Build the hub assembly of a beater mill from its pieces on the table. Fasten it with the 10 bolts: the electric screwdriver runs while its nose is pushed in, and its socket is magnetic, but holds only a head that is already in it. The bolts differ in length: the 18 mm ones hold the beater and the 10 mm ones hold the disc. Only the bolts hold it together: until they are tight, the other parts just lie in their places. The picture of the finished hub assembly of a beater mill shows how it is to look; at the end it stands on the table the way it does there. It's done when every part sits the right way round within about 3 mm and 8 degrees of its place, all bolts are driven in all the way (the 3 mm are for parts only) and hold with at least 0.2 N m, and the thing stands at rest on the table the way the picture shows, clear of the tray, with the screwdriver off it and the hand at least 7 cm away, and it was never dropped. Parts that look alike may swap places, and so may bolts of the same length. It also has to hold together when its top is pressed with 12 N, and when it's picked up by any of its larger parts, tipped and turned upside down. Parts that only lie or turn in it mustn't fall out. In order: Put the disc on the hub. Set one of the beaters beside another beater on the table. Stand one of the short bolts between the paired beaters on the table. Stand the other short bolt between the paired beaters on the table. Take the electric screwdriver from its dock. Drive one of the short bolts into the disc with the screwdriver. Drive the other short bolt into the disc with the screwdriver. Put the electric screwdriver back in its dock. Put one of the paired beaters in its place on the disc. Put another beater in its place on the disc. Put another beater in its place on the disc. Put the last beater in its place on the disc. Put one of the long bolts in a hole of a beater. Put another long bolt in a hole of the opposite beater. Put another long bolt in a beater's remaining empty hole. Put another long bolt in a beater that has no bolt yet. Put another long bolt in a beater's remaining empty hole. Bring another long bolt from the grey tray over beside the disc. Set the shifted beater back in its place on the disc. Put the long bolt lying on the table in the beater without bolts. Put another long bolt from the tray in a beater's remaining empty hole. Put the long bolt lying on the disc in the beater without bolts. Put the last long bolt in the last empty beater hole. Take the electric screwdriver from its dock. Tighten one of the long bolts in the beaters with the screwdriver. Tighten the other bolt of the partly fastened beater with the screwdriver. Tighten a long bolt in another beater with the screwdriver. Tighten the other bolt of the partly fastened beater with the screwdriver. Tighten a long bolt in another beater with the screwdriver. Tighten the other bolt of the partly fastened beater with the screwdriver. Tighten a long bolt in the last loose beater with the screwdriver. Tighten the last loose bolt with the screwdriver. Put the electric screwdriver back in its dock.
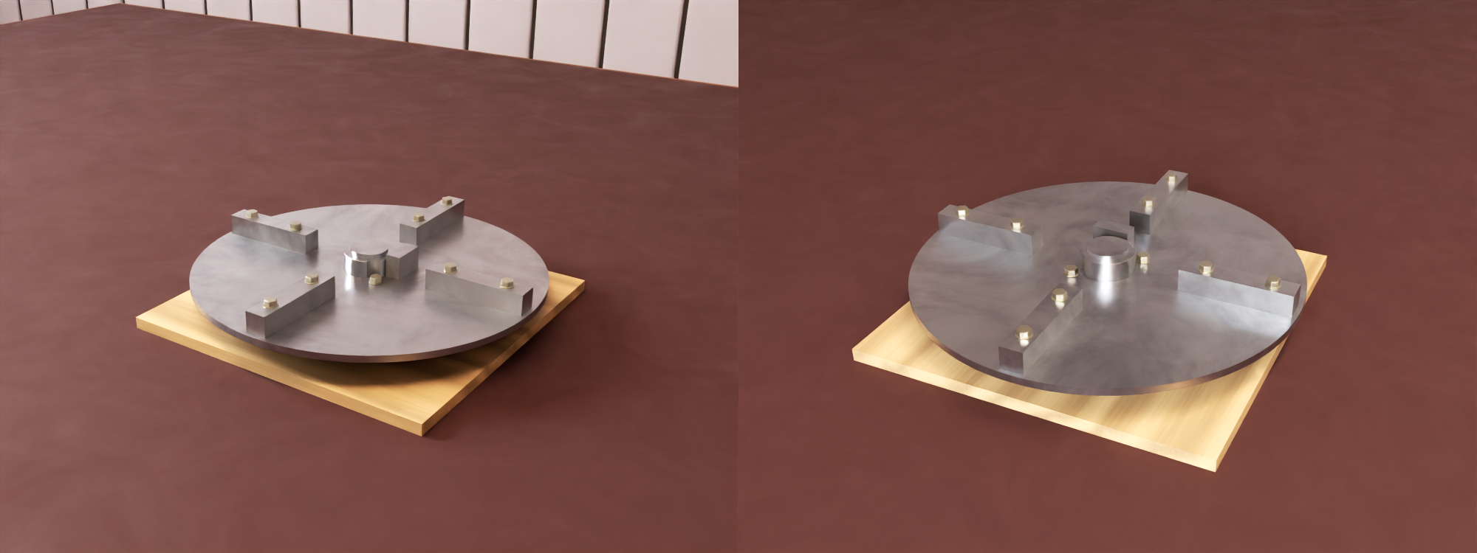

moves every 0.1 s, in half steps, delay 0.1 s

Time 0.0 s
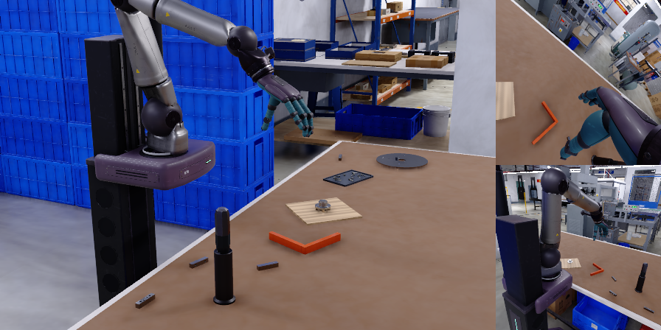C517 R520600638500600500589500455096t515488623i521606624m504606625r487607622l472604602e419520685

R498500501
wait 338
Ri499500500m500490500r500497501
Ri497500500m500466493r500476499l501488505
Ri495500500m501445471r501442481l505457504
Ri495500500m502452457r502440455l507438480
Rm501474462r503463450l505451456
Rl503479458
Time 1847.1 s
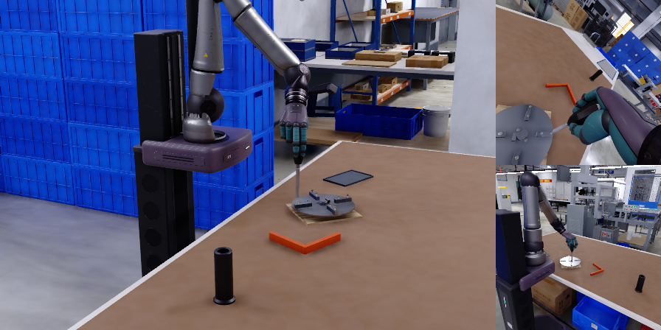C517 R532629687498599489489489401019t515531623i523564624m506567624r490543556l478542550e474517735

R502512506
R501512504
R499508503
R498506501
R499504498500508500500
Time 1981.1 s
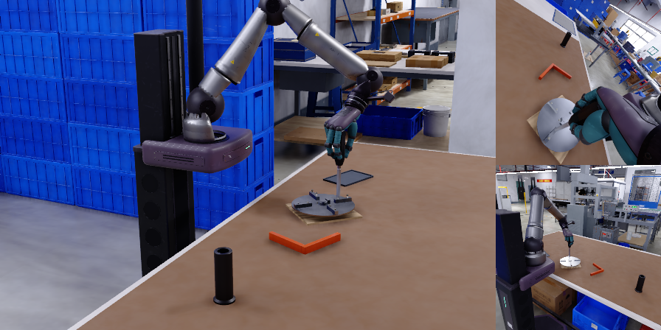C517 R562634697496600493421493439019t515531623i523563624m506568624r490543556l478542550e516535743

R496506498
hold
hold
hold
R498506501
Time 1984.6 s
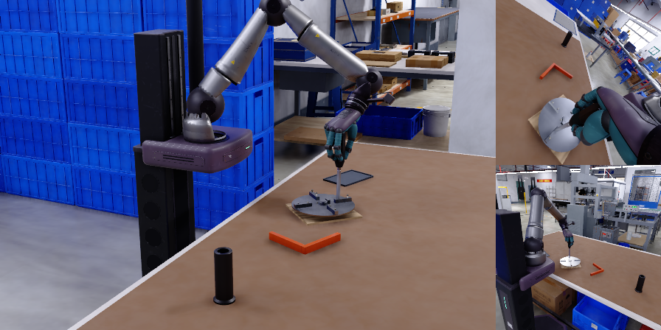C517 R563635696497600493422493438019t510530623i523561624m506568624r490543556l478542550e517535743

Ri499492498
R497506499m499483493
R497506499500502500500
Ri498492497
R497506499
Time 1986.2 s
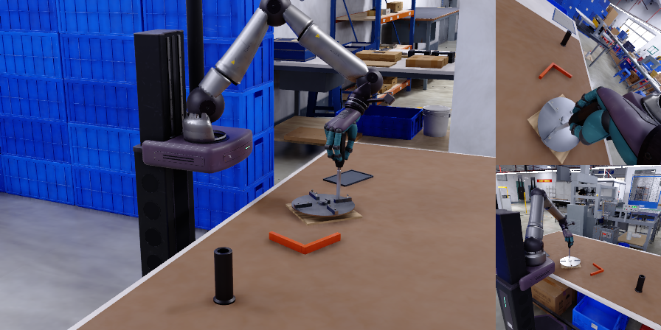C517 R562635697496600494421493439019t515531623i523562624m507567624r490543556l478542550e517535743

R497496499
hold
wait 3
Rt504527489
hold
hold
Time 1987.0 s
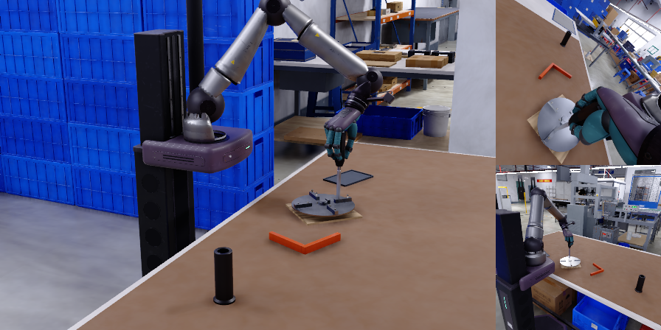C517 R562635697496600494421493439019t515530623i523562624m507567624r490543556l478542550e516535743

hold
hold
hold
hold
hold
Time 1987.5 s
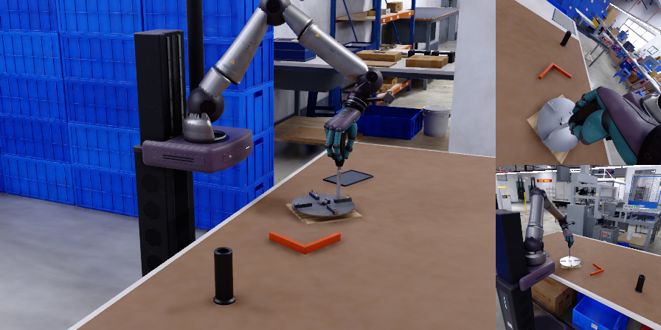C517 R562635697496600494421493439019t516531623i523563624m507567624r490543556l478542550e516535743

hold
hold
hold
hold
Rt502527489
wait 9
R497498499
R497488499
R500476500
R504454502
R509438506
R516444509502500499500e486488493
R521460510501500497500
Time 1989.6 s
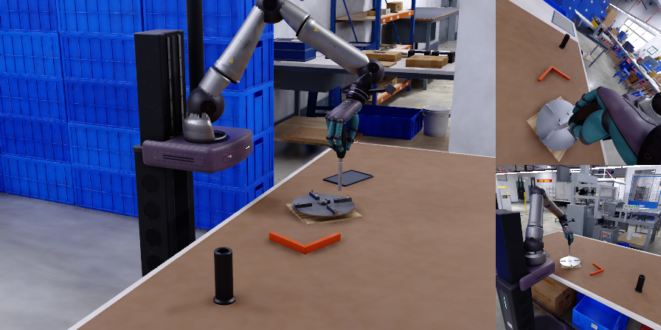C517 R564627697496600493421493439019t516531623i523563624m507567624r490543556l478542550e514533743

R520486508
R514506507
R509518506
R506522501
R502518499
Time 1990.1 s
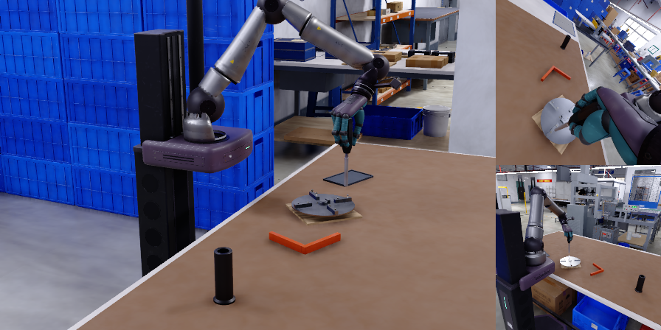C517 R568626699497600494421494439019t516531623i523563624m507567624r490543556l478542550e515533742

R499514498
R497508499
hold
Ri499492497
hold
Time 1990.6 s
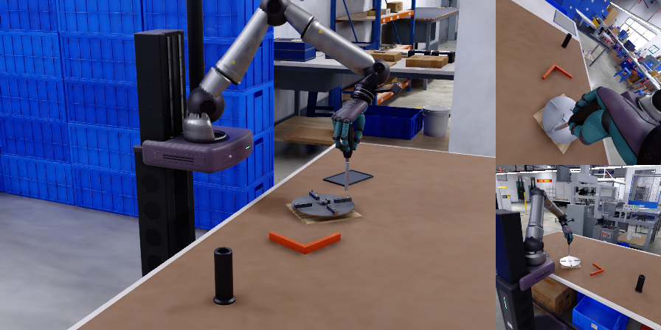C517 R568629699497600494421494439019t516531623i523563624m507567624r490543556l478542550e517535743

Rm498483493
hold
hold
hold
Rt501527489
hold
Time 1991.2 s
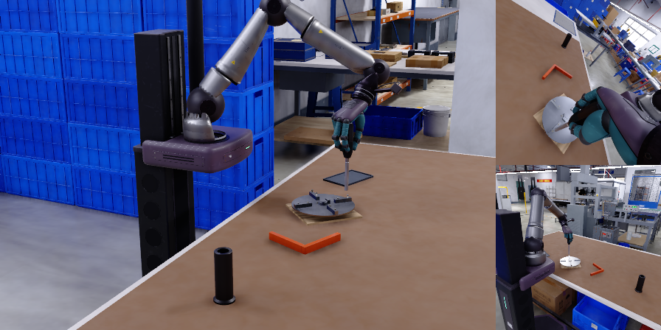C517 R568629699497600494421494439019t517531623i523563624m505567624r490543556l478542550e517535743

hold
Rt500527489
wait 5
Rt499527489
hold
hold
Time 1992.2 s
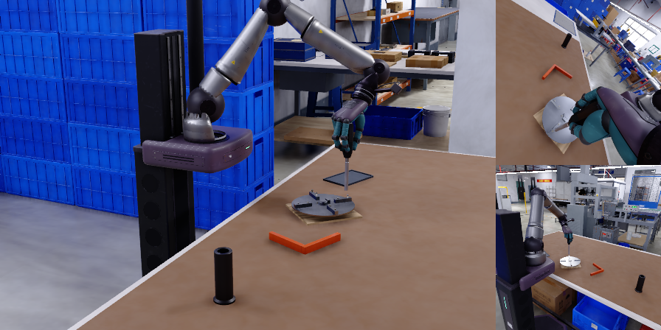C517 R568629699497600494421494439019t516531623i523563624m505567624r490543556l478542550e517535743

hold
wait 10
Rt499526490
hold
hold
Rt500527489
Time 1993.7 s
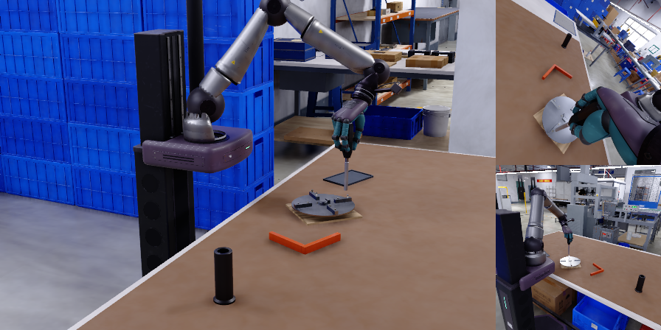C517 R568629699497600494421494439019t515531623i523563624m505567624r490543556l478542550e517535743

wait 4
Rm501483493
hold
hold
Rt500527489i499492498
hold
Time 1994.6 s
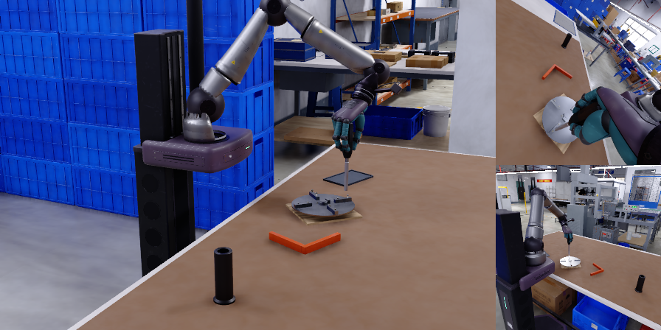C517 R568629699497600494421494439019t515531623i523563624m507567624r490543556l478542550e517535743

hold
hold
hold
Rt501527489
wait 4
Rt502527489
hold
hold
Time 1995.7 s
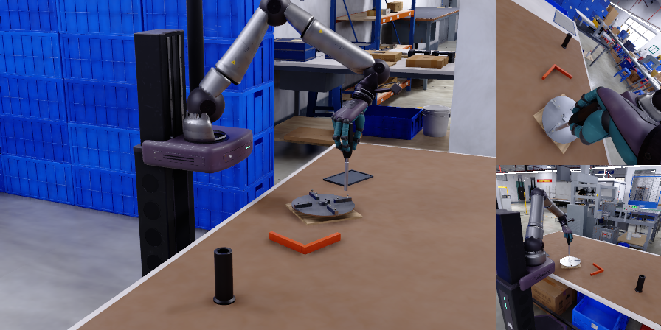C517 R568629699497600494421494439019t514531623i523562624m507567624r490543556l478542550e517535743

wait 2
R499498498
R501502497
R505508497
R505510497
R505512497t502527489
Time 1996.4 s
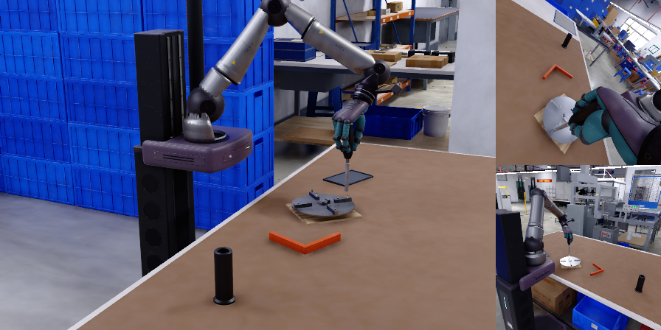C517 R569630699497600494421494439019t515531623i523562624m507567624r490543556l478542550e517535742

R502508499
R499506498
R497502499
R497502499
Rt502527489
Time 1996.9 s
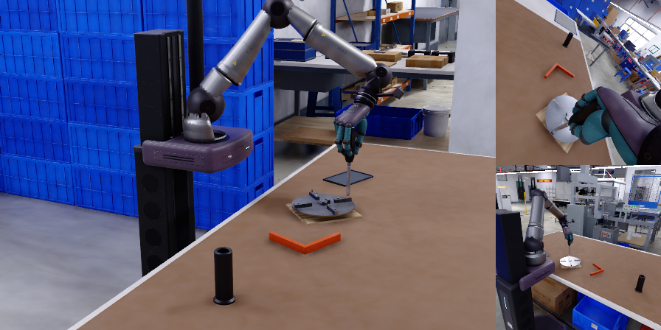C517 R570632699497600494421494439019t515531623i523562624m507567624r490543556l478542550e519537742

R498500501
R496502501
hold
hold
R497502499t502527489
